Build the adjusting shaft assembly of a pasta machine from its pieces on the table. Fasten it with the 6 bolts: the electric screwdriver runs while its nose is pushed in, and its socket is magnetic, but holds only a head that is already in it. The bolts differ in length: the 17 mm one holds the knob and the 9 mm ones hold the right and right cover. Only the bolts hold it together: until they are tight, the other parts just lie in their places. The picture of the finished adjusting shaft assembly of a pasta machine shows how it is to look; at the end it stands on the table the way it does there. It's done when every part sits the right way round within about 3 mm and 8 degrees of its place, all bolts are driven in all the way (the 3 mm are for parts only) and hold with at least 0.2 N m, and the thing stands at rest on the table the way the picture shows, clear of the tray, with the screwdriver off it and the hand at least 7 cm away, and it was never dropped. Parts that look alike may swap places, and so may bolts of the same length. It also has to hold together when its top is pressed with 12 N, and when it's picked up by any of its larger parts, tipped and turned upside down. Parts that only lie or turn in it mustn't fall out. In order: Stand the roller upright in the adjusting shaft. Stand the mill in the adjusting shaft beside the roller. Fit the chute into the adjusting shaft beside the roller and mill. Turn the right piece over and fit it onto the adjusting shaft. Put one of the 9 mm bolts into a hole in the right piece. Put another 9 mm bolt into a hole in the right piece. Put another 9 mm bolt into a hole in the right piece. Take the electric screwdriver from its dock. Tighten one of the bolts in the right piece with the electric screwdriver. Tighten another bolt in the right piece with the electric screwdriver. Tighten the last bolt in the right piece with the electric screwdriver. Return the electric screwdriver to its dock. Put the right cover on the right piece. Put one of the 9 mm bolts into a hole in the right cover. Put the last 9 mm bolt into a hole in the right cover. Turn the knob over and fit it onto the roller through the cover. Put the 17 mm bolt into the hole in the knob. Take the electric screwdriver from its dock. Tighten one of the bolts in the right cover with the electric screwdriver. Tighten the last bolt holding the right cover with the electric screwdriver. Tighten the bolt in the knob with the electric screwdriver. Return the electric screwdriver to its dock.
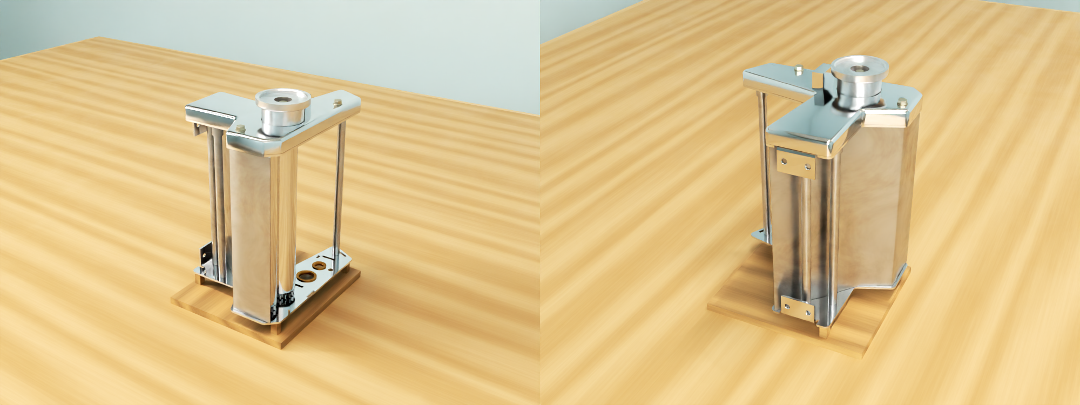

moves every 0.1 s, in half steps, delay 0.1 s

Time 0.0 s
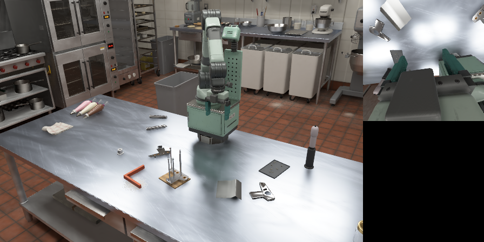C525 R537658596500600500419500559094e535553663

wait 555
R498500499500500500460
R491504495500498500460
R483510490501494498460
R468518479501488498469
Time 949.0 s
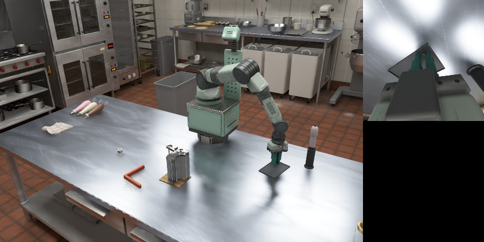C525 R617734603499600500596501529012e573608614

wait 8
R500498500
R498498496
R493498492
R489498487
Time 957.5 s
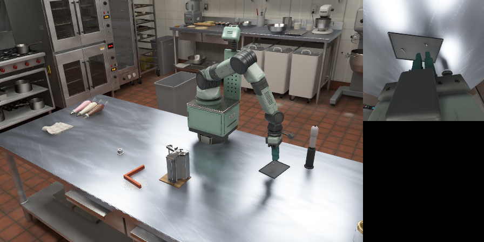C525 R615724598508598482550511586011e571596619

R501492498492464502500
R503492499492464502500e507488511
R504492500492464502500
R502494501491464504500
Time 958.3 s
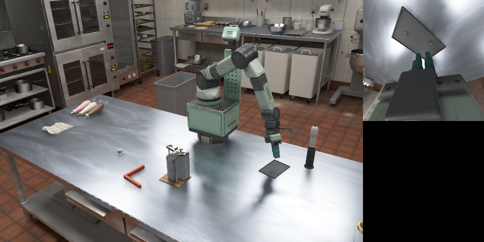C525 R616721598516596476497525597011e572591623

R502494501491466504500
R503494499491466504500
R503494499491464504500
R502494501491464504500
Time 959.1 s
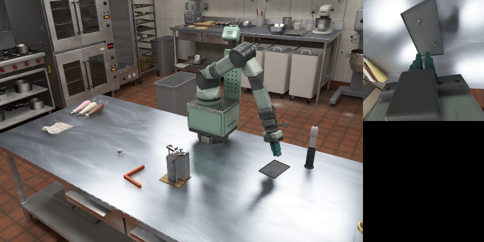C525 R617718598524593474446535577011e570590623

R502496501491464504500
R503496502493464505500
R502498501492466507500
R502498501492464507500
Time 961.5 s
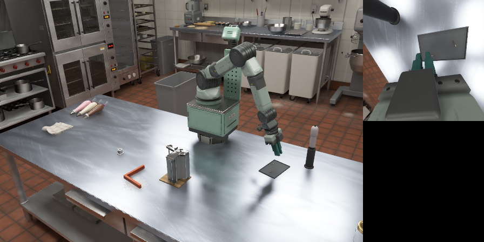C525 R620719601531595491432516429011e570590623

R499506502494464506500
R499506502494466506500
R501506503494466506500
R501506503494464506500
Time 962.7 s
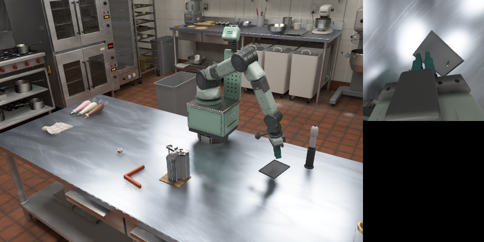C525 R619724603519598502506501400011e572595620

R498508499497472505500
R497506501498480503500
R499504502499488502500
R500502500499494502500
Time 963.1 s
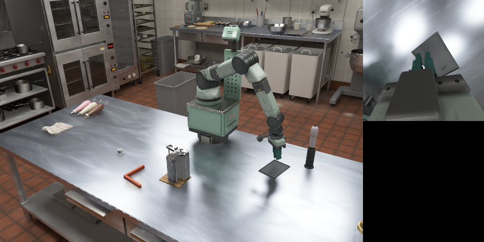C525 R619725603514599504527500404011e573597619

hold
hold
R500500500500500500500
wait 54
R500502500500498500500
R497506501500496500500
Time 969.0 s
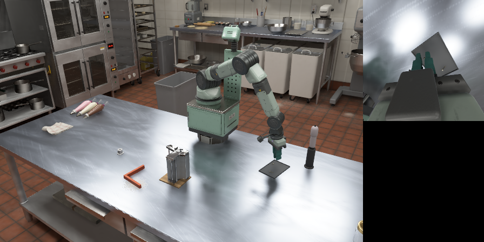C525 R619726603513599504529500404011e573598619

R495512501500494500500
R493516500500490500500
R492520498500490500500
R492522498500492500500
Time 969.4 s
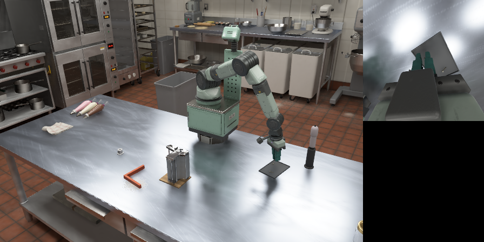C525 R618728603513599505534500406011e573599618

R496518500500494500500
R497510501500496500500
R500504500
R500502500
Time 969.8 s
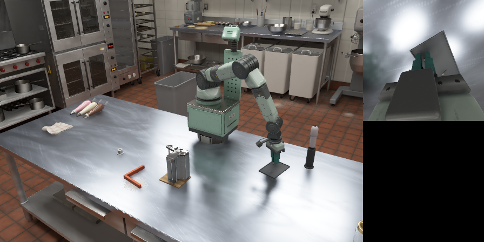C525 R617732603513599505538500408011e573602616

hold
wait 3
R500502500
R500504500
R500506500
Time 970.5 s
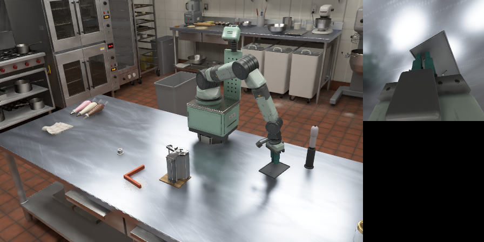C525 R617732603513599506539500408011e573603616

R500508500
R500508500
R500508500
R500506500
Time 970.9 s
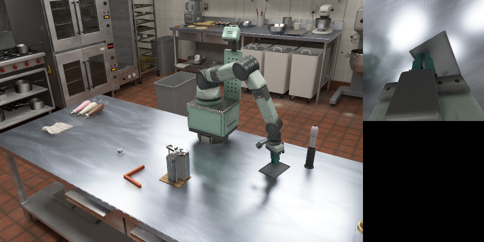C525 R617734603513599506539500408011e573604616

R500500500
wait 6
R500500500500500500489
hold
hold
hold
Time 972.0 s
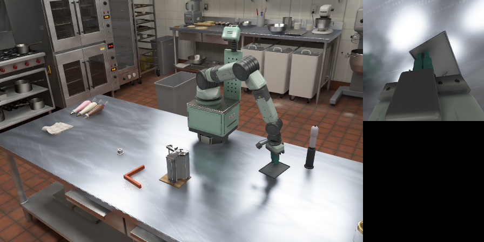C525 R617734603513599506539500408006e573604616

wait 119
R500494500
R500488500
R496478500501504503500
R491472499501508503500
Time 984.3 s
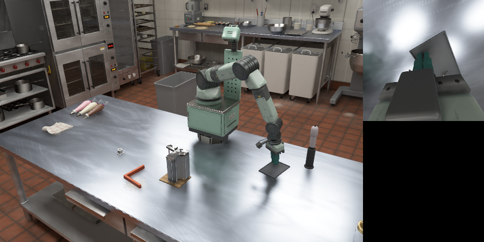C525 R617733603513599505539500408006e573603616

R481474496500514507500
R473476494502522513500
R465480494503528515500
R458484492503530515500
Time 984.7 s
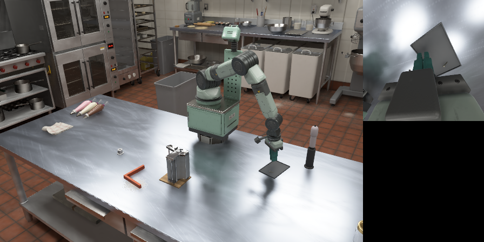C525 R613727602508600505528503404006e573598619

R457486491502532517500
R458486492501534519500
R458486492501534519500
R457484491499534518500
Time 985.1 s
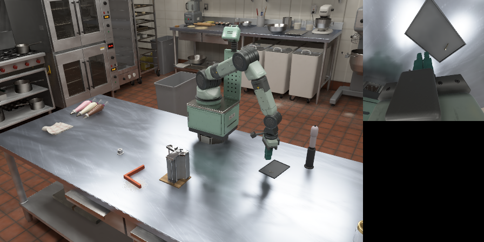C525 R604724600497600506504506400006e574594622

R457484491499532518500
R458486492498532520500
R458486492496534519500
R458484492495534518500
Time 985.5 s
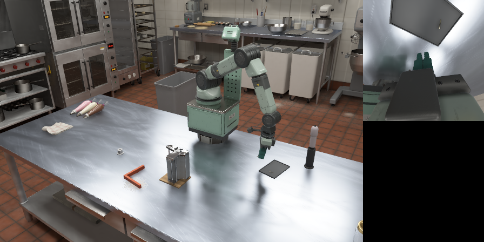C525 R594720598485599507478504403006e576592625

R457482491494532519500
R460484493494532519500
R460486493494532519500
R458484492492532518500
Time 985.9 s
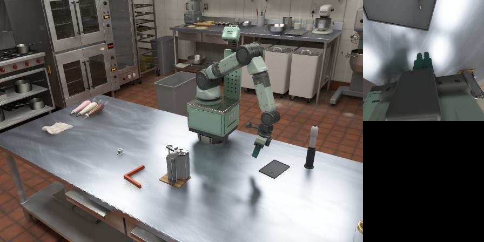C525 R585717597473596508454495411006e579590628

R457484491492532518500
R458486492491532520500
R458486492489530519500
R458484492489530519500
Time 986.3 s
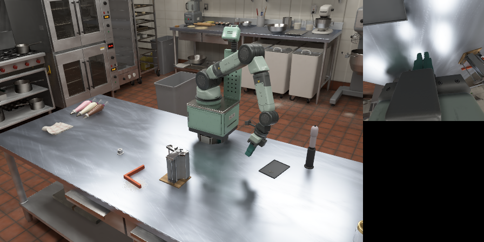C525 R576713595462592510436481426006e582591630

R458484492489530519500
R460484493486530520500
R460484493486530520500
R459484491486528520500
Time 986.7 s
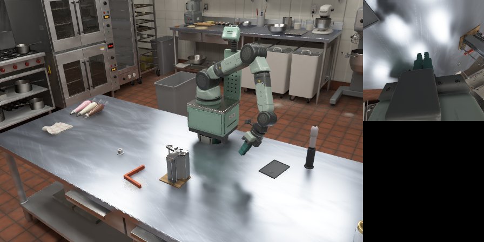C525 R567710593452587511424465444006e585592632

R459484491485528519500
R461484492484528521500
R461484492484526521500e521518507
R459484491482526520500
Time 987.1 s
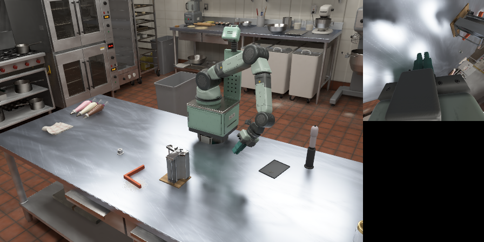C525 R558706591442580513421449467006e589594633

R458484492482528520500
R460484493482526520500
R462484494482524520500
R460482493479526520500
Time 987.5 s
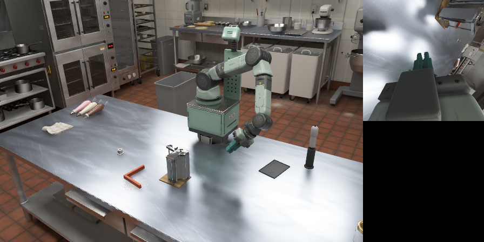C525 R549703589434573516425434490006e592598633

R460484493479524520500
R462484494481522521500
R462484494479522520500
R460482493479522520500
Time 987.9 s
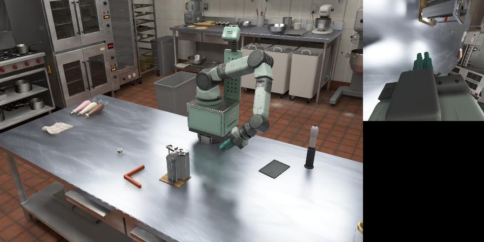C525 R541699588426565518437424515006e595602633

R460482493478522522500
R463484493476522521500
R462484494476522521500
R462484494476520521500
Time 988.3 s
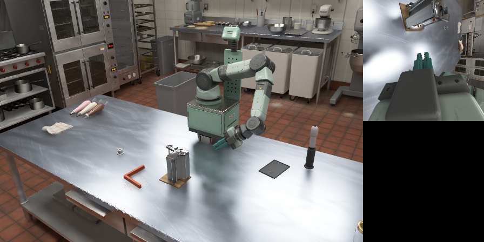C525 R532695586420556521454420538006e597608632

R462484494475518523500
R463484493475518523500
R463484493474518522500e510540494
R463484493475518520500
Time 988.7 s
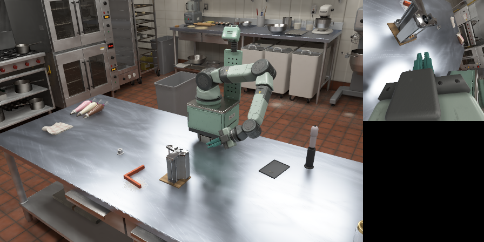C525 R524692585415547523474423558006e599615631

R463484493474516522500
R460484493475516523500
R462482494475516523500
R463482493474514522500
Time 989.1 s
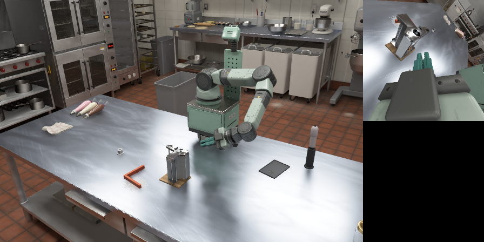C525 R516688583411538526494433574006e600623629

R463484493473514524500
R462484494473514524500
R462484494473512524500
R465484494474512522500
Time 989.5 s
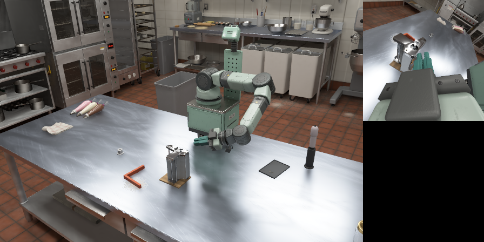C525 R507684582409528530513451586006e599632626

R465484494473512524500
R463484493471510523500
R466486492474508522500
R466488495475508523500
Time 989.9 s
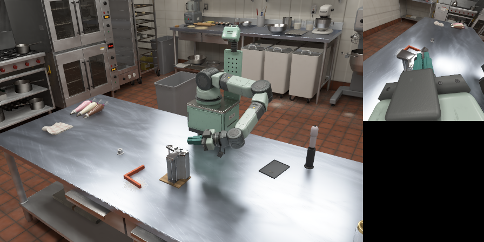C525 R499681580408519533527473592006e597640623

R469500498481508517500
R472510500484506512500
R477520503492502507500
R484526504496500502500
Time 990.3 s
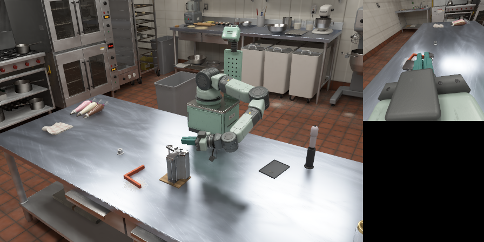C525 R492681580408512536535492593006e593647620

R489522503
R494514503
R496506502
hold
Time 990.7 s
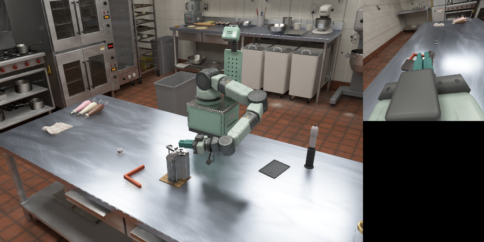C525 R490685580407512536536494593006e591651620

hold
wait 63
R500502500499500502500
R500502500501500503500
R500502500501500503500
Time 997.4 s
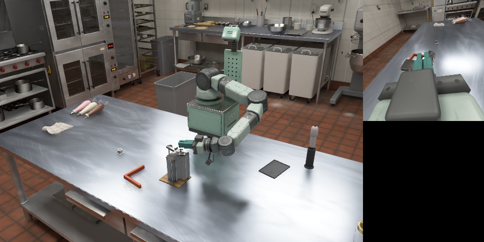C525 R489685581407511536536494593006e591651620

R500504500500500504500
R500504500500500504500
R500502500501500503500
hold
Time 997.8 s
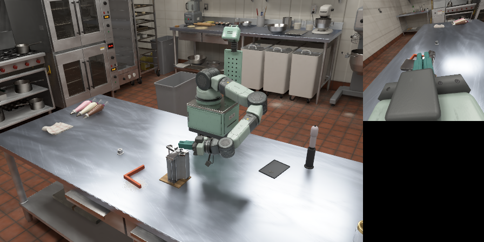C525 R490686580407509536536495593006e591653620

hold
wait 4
R500502500
R500506500
R500508500
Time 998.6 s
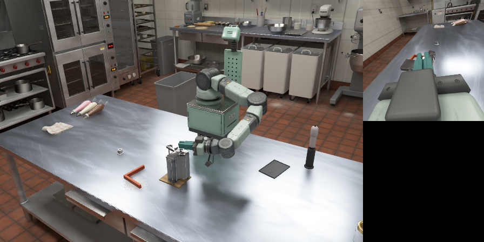C525 R490686580407508536536495593006e591654620

R500508500
R500500500
hold
hold
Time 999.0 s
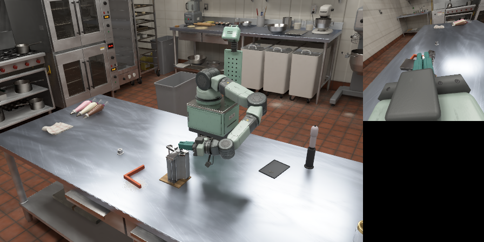C525 R490687581407508536536495593006e591654620

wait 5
R501500498
hold
R502502501
hold
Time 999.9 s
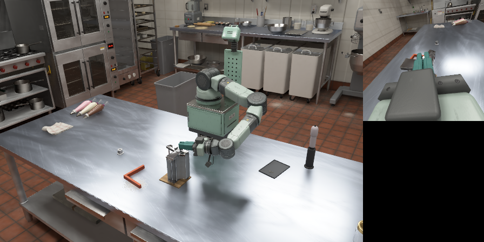C525 R490687580407508536536495593006e591654620

hold
R499500502
hold
R497502501
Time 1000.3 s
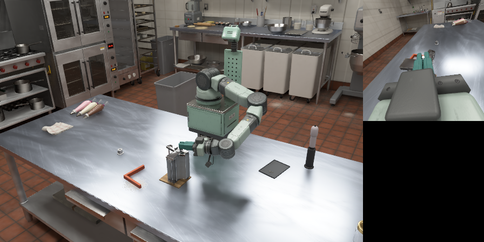C525 R490687581407508536536495593006e591654620

R498502499
hold
hold
R501502498
hold
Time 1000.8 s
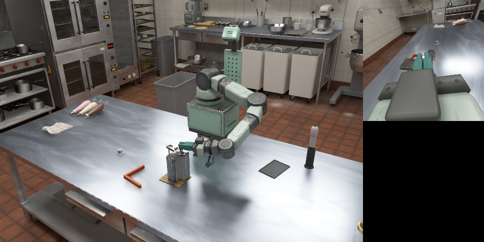C525 R490687581407508536536495593006e591654620

hold
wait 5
Re497482494
R500502500
R500504500
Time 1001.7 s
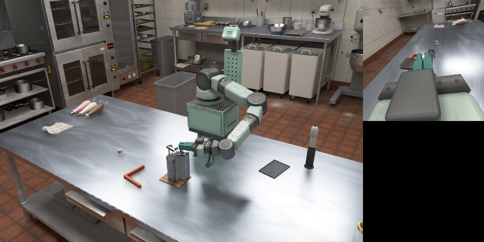C525 R490688580407508536536495593006e591653619

R500506500
R500506500
R500506500
R500506500
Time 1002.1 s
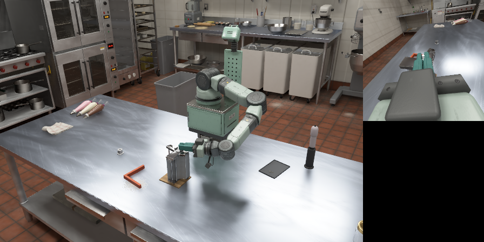C525 R490689580407508536536495593006e590653619

R500500500
hold
hold
hold
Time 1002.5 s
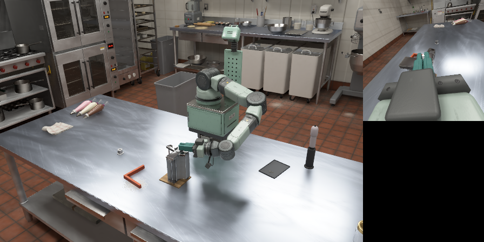C525 R490689580407508536536495593006e590653619

hold
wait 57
R500500500500500500514
R500500500500500500504
hold
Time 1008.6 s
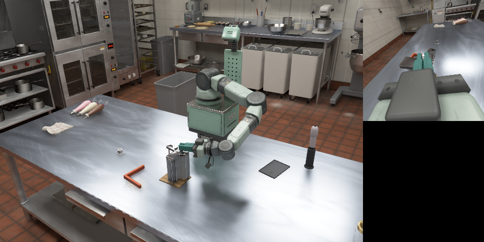C525 R490689580407508536536495593006e590653619

R502498501
R503496499
R508488498
R515478495500500500504
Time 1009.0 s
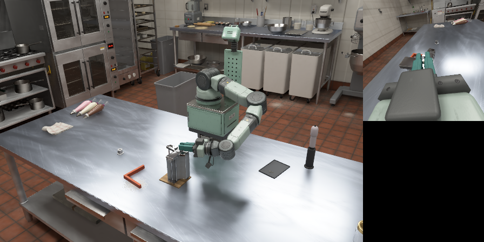C525 R490688580407508536536495593010e590653619

R517470491502498497500
R517466491502494492500
R514472492503490486500
R508484493505486480500
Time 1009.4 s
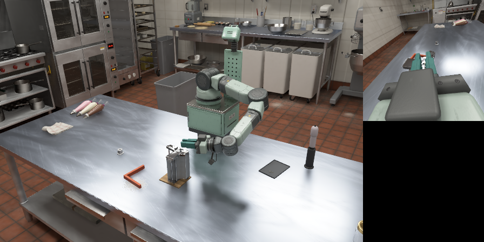C525 R493682579407511534534493594014e593647621

R501494498507484476500
R496500500507482472500
R494506499508480470500
R494506499508480470500
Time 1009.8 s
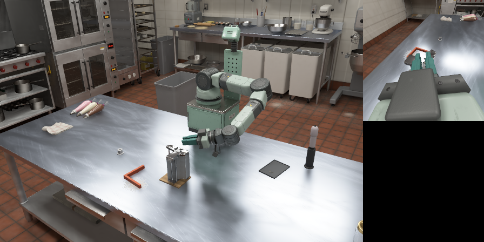C525 R494681578406526524520484597014e596634623

R494506499508480470500
R494504499508480470500
R496504500506480469500
R497506501506482469500
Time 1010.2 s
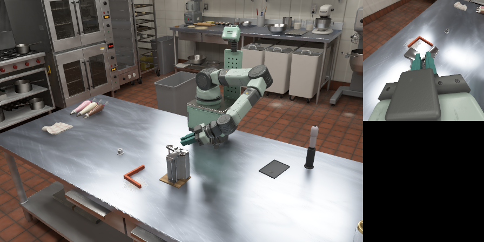C525 R492682578412546512500475597014e593617624

R497506501508482470500
R495504501508480470500
R497504501508480470500
R497504501508480470500
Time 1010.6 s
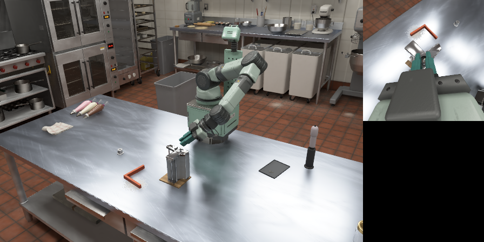C525 R492683578423564503480472594014e583600625

R497504501509480468500
R497504501508480470500
R499504502506482469500
R500502504507482467500
